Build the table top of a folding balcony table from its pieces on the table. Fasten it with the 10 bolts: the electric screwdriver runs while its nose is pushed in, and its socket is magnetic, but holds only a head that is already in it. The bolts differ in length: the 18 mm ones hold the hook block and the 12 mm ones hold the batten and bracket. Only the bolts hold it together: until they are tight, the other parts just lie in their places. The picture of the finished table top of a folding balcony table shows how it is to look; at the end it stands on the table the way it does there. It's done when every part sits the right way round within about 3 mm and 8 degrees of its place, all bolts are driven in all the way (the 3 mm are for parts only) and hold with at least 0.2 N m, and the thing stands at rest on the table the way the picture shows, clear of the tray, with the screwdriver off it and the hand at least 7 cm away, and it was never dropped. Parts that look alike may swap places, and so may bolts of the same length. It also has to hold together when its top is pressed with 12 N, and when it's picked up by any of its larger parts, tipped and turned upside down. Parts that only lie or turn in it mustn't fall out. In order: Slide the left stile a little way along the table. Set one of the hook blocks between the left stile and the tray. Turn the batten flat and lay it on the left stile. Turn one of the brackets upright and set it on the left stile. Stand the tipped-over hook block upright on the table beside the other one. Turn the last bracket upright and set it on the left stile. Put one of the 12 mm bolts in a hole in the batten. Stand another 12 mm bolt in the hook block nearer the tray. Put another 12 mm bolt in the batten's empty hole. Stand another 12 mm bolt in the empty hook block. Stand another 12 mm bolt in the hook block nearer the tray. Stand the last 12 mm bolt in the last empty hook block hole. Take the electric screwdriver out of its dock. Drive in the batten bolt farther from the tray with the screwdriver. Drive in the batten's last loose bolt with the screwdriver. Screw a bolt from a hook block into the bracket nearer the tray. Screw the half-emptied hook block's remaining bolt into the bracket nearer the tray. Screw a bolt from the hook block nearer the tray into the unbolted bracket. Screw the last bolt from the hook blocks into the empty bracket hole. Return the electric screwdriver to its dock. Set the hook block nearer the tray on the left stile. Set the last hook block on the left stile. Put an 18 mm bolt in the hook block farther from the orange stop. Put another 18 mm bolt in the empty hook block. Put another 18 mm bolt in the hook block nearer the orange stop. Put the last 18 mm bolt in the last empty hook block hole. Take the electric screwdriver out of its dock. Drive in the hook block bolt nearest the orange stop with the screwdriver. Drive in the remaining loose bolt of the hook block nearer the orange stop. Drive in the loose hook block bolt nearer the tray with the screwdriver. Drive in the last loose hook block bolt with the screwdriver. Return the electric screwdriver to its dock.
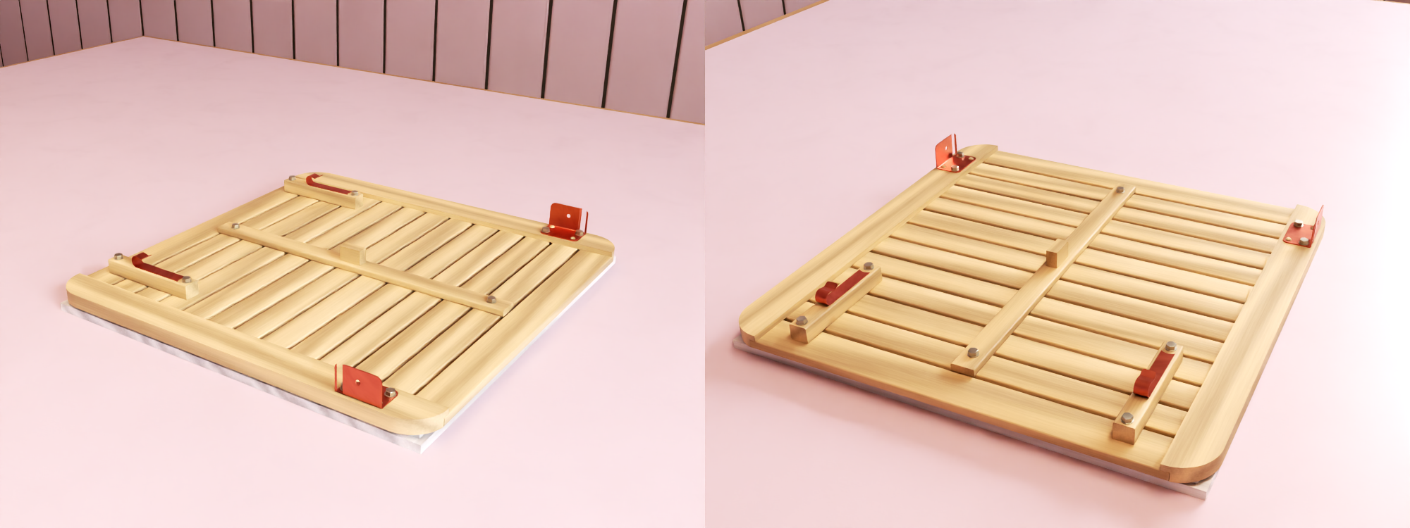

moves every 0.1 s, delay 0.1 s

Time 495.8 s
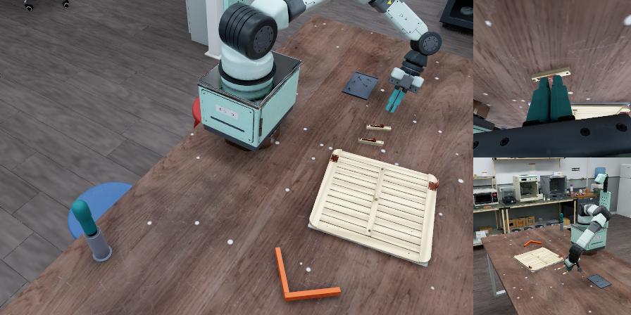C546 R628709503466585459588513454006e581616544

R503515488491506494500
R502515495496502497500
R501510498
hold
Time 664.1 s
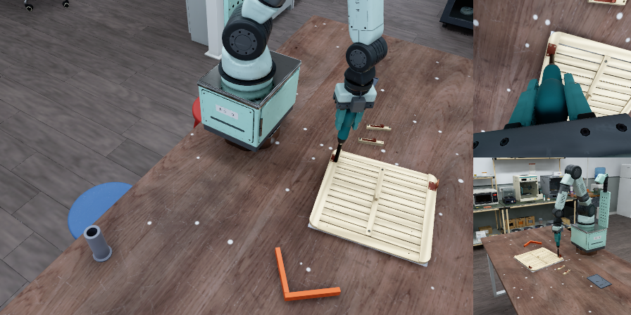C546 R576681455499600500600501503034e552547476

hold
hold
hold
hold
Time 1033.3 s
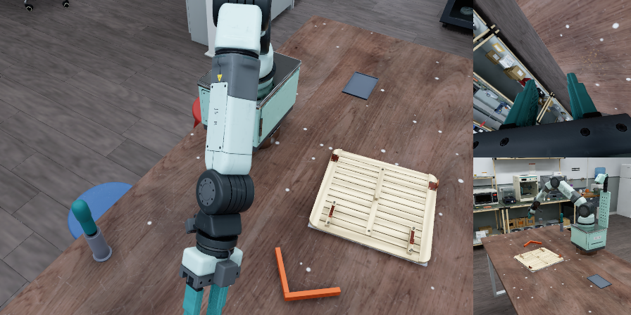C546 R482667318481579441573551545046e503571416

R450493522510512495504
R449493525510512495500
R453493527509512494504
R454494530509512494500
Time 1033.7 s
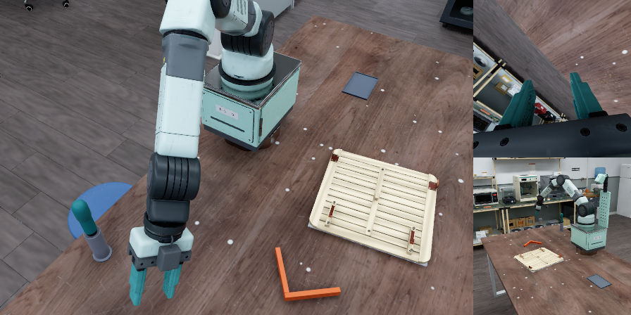C546 R460664328478588457584539537054e485569421

R455494533509512494504e470498516
R457494535509512494500
R458494537509511493500
R460495539509511493500
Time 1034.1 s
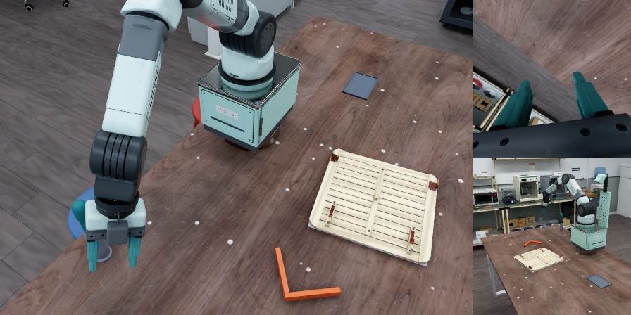C546 R441661343481594473593526525058e472568428

R463497541509512493500
R465497542509512492500
R467498543508512492505
R470501545508511492500
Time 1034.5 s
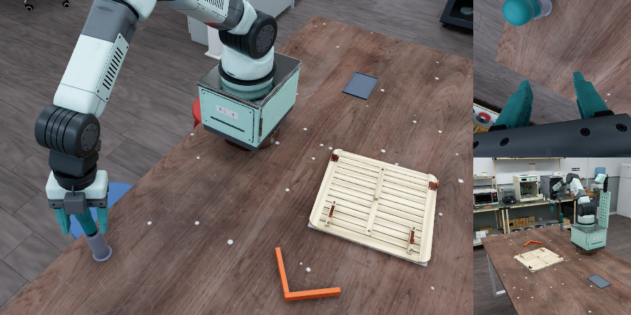C546 R425659362489599488599513510058e463568435

R475503543507510492500
R480507537506509493497
R486511526504506495500e485506509
R494515513502503497500
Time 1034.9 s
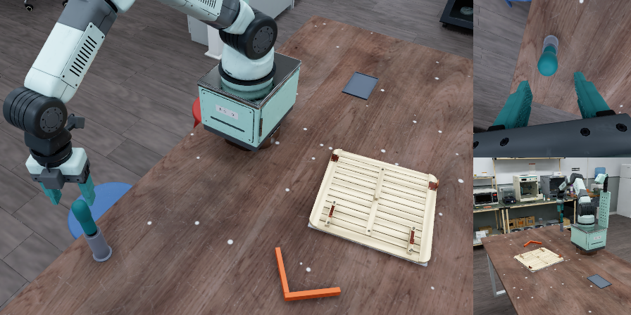C546 R415661379498600499600501497060e456568442

R498514505501501499500
hold
R500502500
hold
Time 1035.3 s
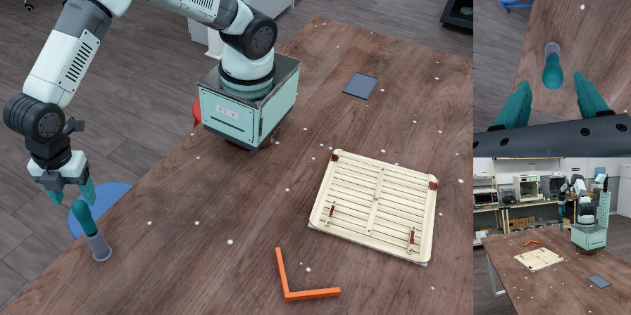C546 R414666381500600500600500495060e453570443

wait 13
R500500500500500500488
R500503499
R501508499
R501515499
R501521499
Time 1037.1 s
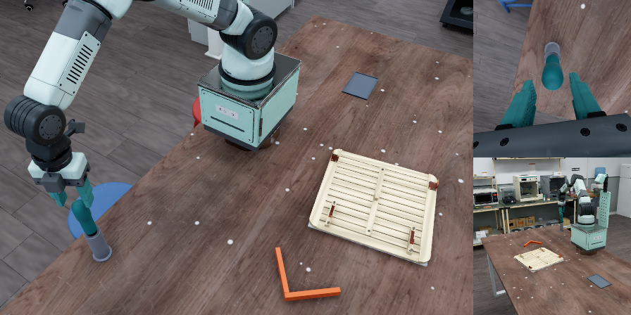C546 R414668381500600500600500495048e453571442

R500524500
R500523500
R500520500
R500517500
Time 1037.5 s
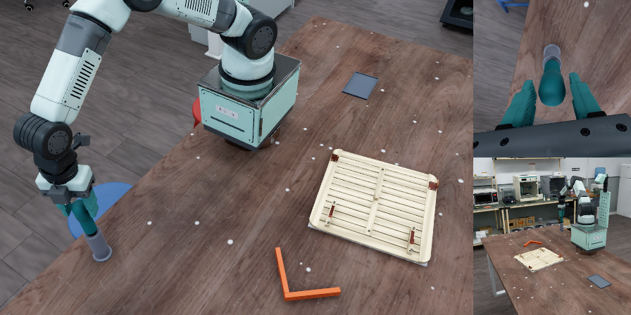C546 R415677380500600500600500495048e451575439

R500513500
R500510500500500500460
R500506500500500500460
R500502500500500500460
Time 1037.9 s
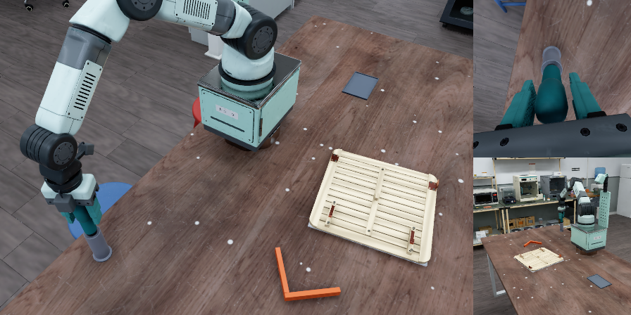C546 R415683380500600500600500495048e450578438

R500500500500500500463
hold
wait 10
Re514497489
hold
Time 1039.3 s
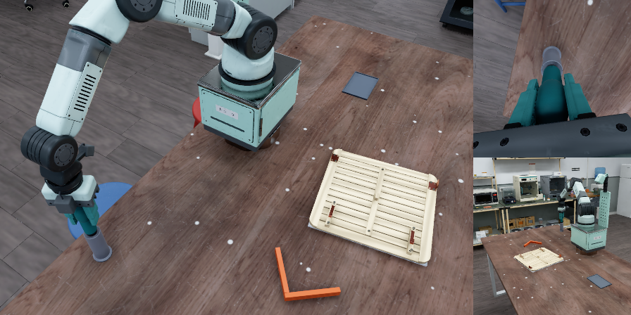C546 R415684380500600500600500495035e450578438

hold
hold
hold
hold
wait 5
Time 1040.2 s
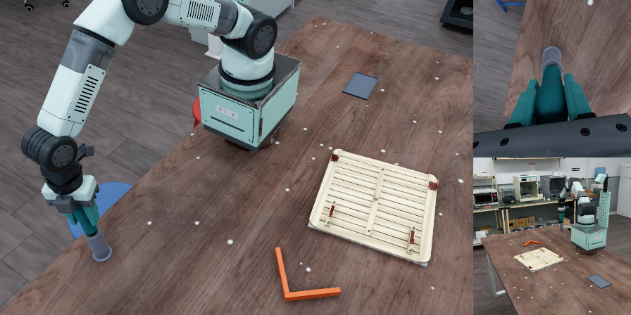C546 R415684380500600500600500495034e453578435

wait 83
R500493500
R500482500
R500468500
R500456500
R500448500
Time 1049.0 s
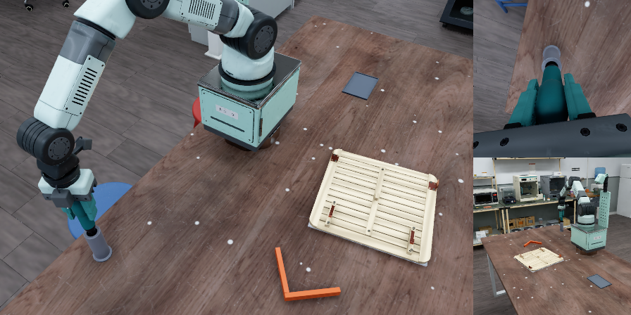C546 R415677381500600500600500495034e455574437

R501445500
R514453502
R534468504
R548481505
